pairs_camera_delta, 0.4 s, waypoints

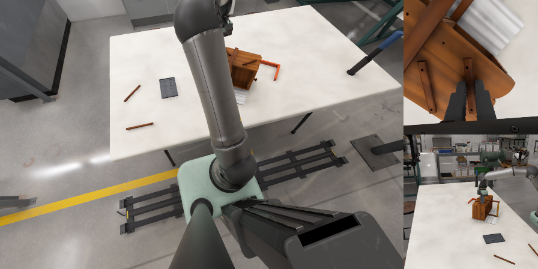R 78 -427 686, 0 41 91, -91 38 -17, 11. Base. Camera 628, 0 -40 -91

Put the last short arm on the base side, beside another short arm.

position x=+1 y=+2 z=+4 rotation rx=+0.0 ry=-0.4 rz=+0.2 grip=-2 | base forward=+0 left=+0 turn_left=+0.0
